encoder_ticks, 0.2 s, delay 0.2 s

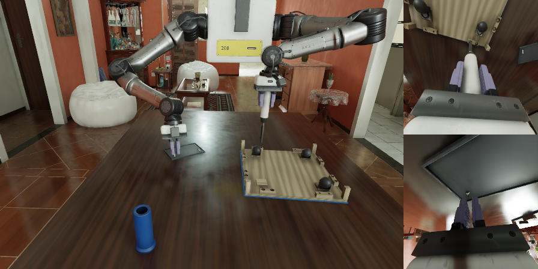R joints 31 56 -68 112 -146 60 -133, 434 -271 31, 36 9 -93, -25 97 0, 9. L joints 92 29 -110 126 78 -73 -82, 375 77 213, 3 -1 -100, 0 -100 1, 30. Torso joints 386. Base. Camera 1295 -159 466, -92 -1 -39, -1 100 1
2406,2680,1277,3322,391,2735,530,9,3091,2379,795,3476,2936,1212,1115,30,386,0,0,2048

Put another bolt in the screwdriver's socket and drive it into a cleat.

2389,2682,1287,3327,355,2725,572,10,3092,2379,795,3476,2937,1212,1115,1,386,0,0,2048
